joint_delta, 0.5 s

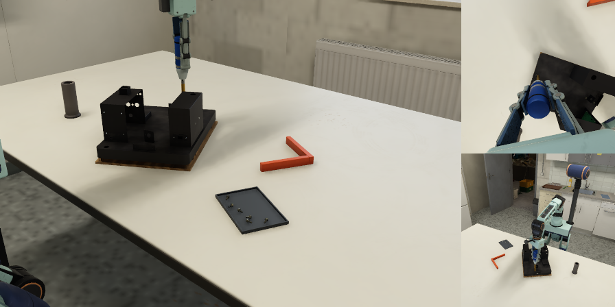R joints -16 49 -24 61 19 74 18, 660 43 187, 1 0 -100, -40 -92 0, 36. Torso joints 306. Base. Camera -203 -953 514, 66 62 -42, 69 -73 0

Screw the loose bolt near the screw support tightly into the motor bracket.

R555487615500410489017464 B500500500
